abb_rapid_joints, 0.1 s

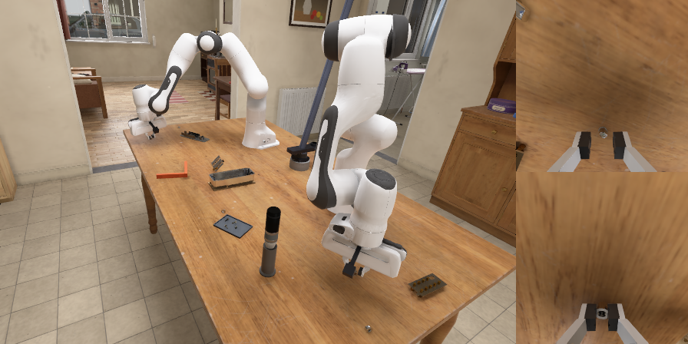R joints -29 38 4 112 -12 36 -119, 592 -614 25, -12 -2 -99, 97 21 -12, 12. L joints -12 17 -30 152 35 15 -48, 322 667 55, 0 0 -100, 45 -89 0, 23. Camera 879 1028 630, -47 -76 -45, -87 50 6
T_ROB_R: MoveAbsJ [-29.4,38.1,4.3,112.1,-11.6,36.0,-118.6], vmax, fine, tool0;
T_ROB_R: g_MoveTo 12.0;
T_ROB_L: MoveAbsJ [-11.7,17.3,-30.3,152.4,35.0,15.2,-48.3], vmax, fine, tool0;
T_ROB_L: g_MoveTo 23.5;

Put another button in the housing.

T_ROB_R: MoveAbsJ [-28.6,34.3,4.8,115.2,-11.0,36.8,-116.7], vmax, fine, tool0;
T_ROB_R: g_MoveTo 0.0;
